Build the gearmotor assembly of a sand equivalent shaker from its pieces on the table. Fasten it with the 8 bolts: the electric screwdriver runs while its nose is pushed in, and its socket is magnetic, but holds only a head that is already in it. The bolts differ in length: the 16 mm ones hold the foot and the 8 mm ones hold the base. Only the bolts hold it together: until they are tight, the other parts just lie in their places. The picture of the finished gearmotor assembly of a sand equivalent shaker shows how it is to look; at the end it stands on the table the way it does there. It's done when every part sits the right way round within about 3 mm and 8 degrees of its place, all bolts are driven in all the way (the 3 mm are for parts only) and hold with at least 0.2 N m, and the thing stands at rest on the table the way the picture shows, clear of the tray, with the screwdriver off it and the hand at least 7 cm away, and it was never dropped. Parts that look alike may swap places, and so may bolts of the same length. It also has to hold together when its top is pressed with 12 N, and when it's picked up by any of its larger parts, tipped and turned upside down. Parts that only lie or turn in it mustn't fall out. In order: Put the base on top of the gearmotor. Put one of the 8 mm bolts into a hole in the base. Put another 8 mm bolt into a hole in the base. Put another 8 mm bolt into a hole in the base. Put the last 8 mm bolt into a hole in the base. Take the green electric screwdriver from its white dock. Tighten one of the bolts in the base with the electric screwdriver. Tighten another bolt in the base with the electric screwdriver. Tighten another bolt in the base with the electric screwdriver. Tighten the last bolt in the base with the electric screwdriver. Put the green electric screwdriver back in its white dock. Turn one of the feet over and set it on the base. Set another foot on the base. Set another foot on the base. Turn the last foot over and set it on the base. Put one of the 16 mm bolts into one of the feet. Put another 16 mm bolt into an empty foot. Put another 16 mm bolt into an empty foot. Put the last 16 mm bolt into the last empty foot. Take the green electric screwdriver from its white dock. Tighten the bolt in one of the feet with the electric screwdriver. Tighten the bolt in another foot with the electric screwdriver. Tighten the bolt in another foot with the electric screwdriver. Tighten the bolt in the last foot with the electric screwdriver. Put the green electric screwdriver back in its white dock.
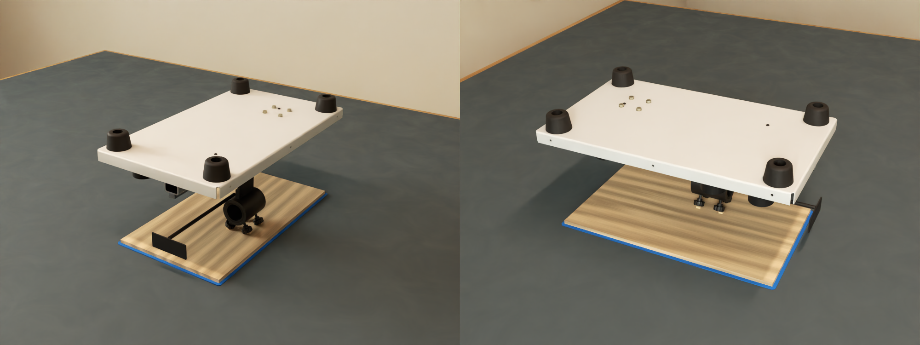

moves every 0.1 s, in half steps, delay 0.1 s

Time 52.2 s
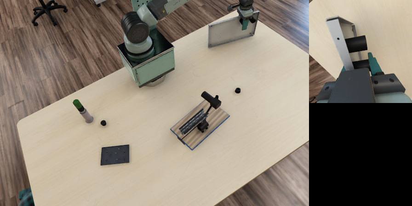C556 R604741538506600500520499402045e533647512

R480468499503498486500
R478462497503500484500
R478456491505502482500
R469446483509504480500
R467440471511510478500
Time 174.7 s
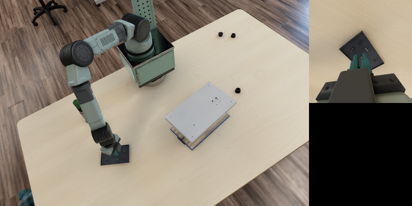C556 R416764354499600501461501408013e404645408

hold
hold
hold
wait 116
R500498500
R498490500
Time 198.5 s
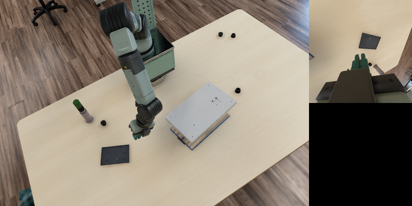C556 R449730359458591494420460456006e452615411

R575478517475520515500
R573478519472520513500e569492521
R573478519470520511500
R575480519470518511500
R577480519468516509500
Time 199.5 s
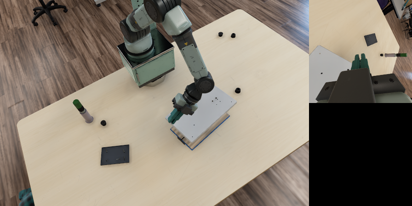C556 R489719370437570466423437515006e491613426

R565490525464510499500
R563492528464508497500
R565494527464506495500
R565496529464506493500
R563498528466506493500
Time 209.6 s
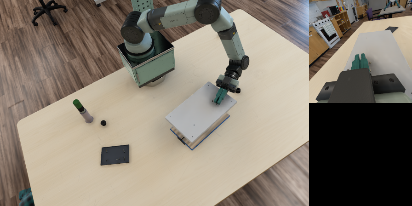C556 R543732397445528422419504558006e535645458

hold
hold
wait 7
R500500500
R500498500
hold
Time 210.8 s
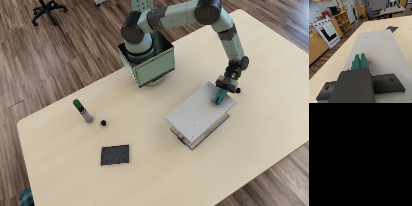C556 R543732397445528421419504558006e536646458

R500502500
R500508498
R498512498
R498510500
hold
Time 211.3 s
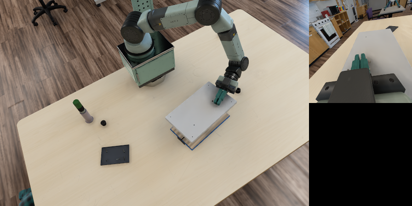C556 R543733397445528422419504558006e536647457

hold
hold
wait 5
R500504500500500500514
R500504500500500500506
hold
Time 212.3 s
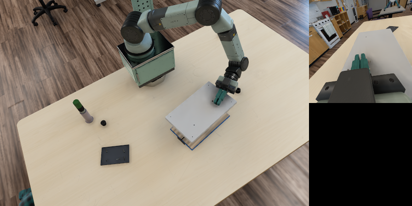C556 R543733397445528421419504558006e536647458

hold
hold
hold
hold
hold
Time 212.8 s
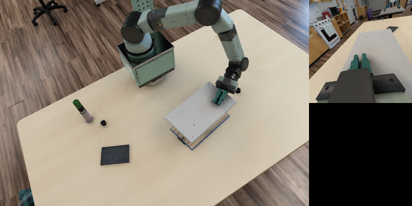C556 R543733397445527421419504558012e536647458

hold
hold
hold
hold
hold
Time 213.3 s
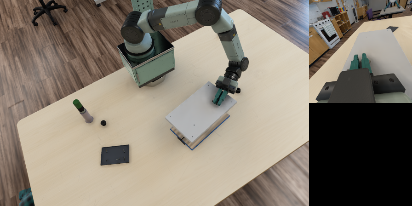C556 R543733397445527421419504558012e536647458

hold
hold
hold
hold
hold
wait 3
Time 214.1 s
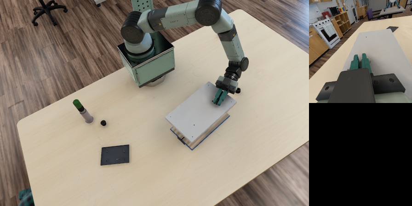C556 R543733397445527421419504558012e536647458

hold
hold
hold
hold
hold
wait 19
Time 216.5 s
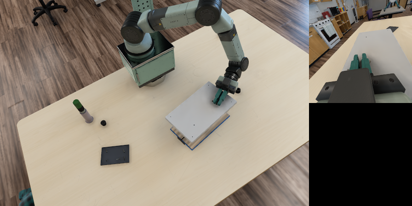C556 R543733397445527421419504558012e536647458

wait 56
R500498502
R500484502e492484492
R492462494504500500500
R479438485506502500500
R463430473510504500500
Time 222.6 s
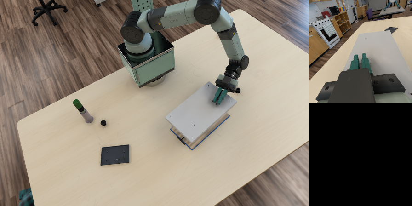C556 R542730396445529422419503558012e534643456

R444434458516506501500
R430450451522508501500
R420462447526510501500
R418472449528508499500
R416478451528508497504
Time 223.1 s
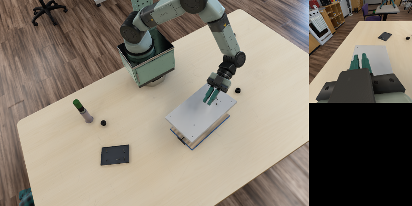C556 R526714385440541431423492563012e520623448

R414484453526508497500
R410488451526506495500e428462459
R406490452526506493500
R404494454524504493497
R400498454524504491500
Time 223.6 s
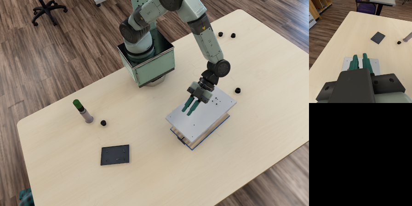C556 R502710372438559448426479564016e501611438

R406502458524504491500
R406508460522502489500
R409514466520502487500
R405518468520502487500
R405518470518500487500e431496469
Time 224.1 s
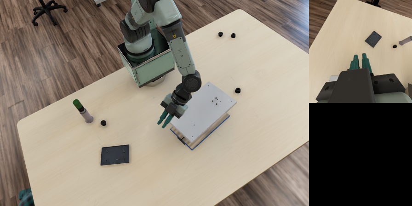C556 R475711361444574464425473561013e483606429

R401518470515500485500
R403520470515500485500
R405524470513498483500
R401530472511498484500
R403534476509498484500
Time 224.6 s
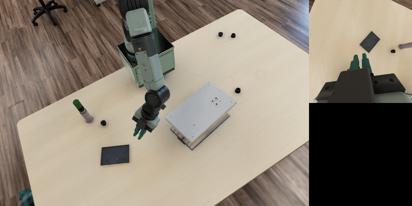C556 R446718351456587476421475556013e461608419

R405536478509498484500
R409542482507498482500e407528474
R405550486505498482500
R408558490503496482500
R412566489503496482500
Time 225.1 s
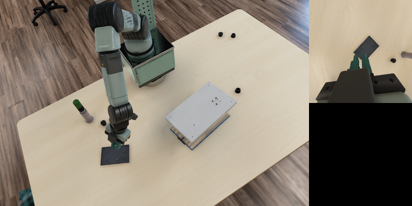C556 R423728346470594482417483553013e441614413

R422572491501496484500
R432578495497496484500
R448584498497498484500
R464590497498498488500
R478584497498498492500e459568484
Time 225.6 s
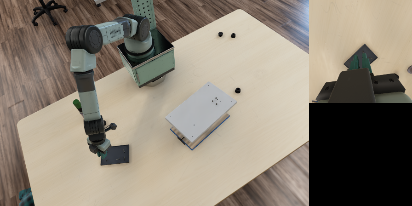C556 R403749345486597482414496551013e417630408

R488570498
R494552500
R500532498
R500516500
hold
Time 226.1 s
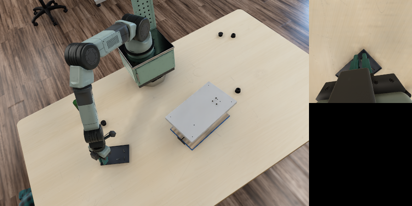C556 R400766344489598481413500550013e412643404

hold
hold
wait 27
R500504502500502500500
R502508504498504500500
R502510502498504500500
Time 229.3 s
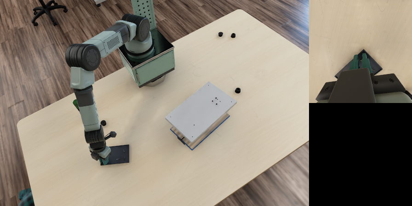C556 R400767344489598481414500551013e412644404

R502508500500502500500
R502508500
R500506500
R500506500
hold
